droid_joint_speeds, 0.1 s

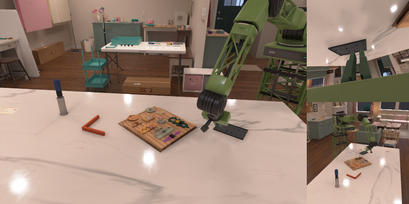R joints -2 73 72 -6 74 -6, 881 -1 59, -63 -12 -77, 20 -98 -1, 11. Torso joints 816. Base. Camera 1661 376 593, -60 -65 -45, -74 68 0

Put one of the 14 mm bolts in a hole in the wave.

[-0.22, 0.07, 0.15, -0.08, 0.40, 0.10, 0.90, 0.001, 0.000, 0.000, 0.00]
